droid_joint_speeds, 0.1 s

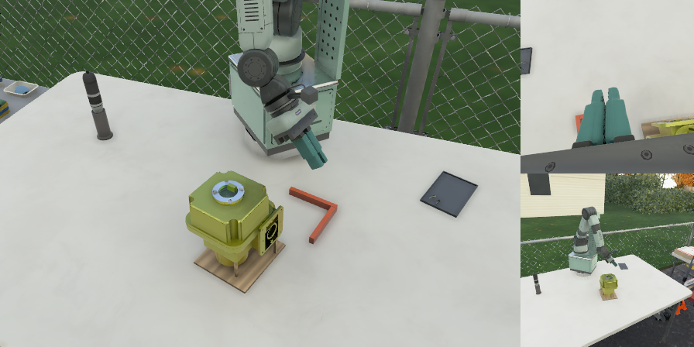R joints -46 27 14 135 92 29 29, 104 380 228, -33 56 -76, 86 51 0, 6. Camera 514 995 810, -32 -69 -65, -91 42 0

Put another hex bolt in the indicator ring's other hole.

[0.61, 0.45, -0.18, -0.62, -0.88, 1.02, -0.03, 1.00]
